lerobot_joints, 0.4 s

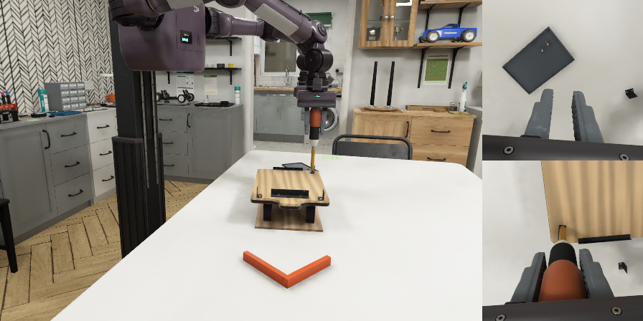R joints 99 -5 -125 60 -62 25 52, 563 14 222, 0 -1 -100, -96 -29 0, 34. L joints 92 58 -105 101 -77 -1 -47, 466 292 227, 0 0 -100, -1 -100 0, 20. Torso joints 838. Base. Camera 778 -1045 395, -39 89 -25, 92 40 1
{"right_j1.pos": 99.1, "right_j2.pos": -5.1, "right_j3.pos": -125.3, "right_j4.pos": 60.1, "right_j5.pos": -61.9, "right_j6.pos": 24.9, "right_j7.pos": 51.6, "right_grip.pos": 31, "left_j1.pos": 92.3, "left_j2.pos": 57.6, "left_j3.pos": -105.2, "left_j4.pos": 101.1, "left_j5.pos": -76.7, "left_j6.pos": -1.5, "left_j7.pos": -47.1, "left_grip.pos": 18, "t1.pos": 837.6, "forward.pos": 0.0, "left.pos": 0.0, "turn_left.pos": 0.0}

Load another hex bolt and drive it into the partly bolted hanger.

{"right_j1.pos": 98.8, "right_j2.pos": -5.1, "right_j3.pos": -125.3, "right_j4.pos": 60.2, "right_j5.pos": -61.8, "right_j6.pos": 24.5, "right_j7.pos": 51.7, "right_grip.pos": 0, "left_j1.pos": 92.3, "left_j2.pos": 57.6, "left_j3.pos": -105.2, "left_j4.pos": 101.2, "left_j5.pos": -76.6, "left_j6.pos": -1.5, "left_j7.pos": -47.0, "left_grip.pos": 18, "t1.pos": 837.7, "forward.pos": 0.0, "left.pos": 0.1, "turn_left.pos": 0.0}
